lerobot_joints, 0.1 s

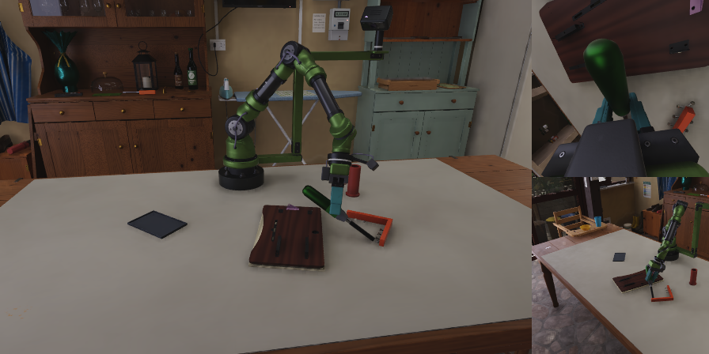R joints -64 36 -34 104 -15 39 140, 418 221 70, 38 -17 -91, -86 29 -42, 32. Camera 1257 -93 507, -92 14 -36, 15 99 0
{"j1.pos": -63.9, "j2.pos": 35.5, "j3.pos": -33.9, "j4.pos": 103.9, "j5.pos": -14.6, "j6.pos": 38.9, "j7.pos": 140.3, "grip.pos": 34}

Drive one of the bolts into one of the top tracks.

{"j1.pos": -63.7, "j2.pos": 35.3, "j3.pos": -33.6, "j4.pos": 103.8, "j5.pos": -15.4, "j6.pos": 39.2, "j7.pos": 140.8, "grip.pos": 24}
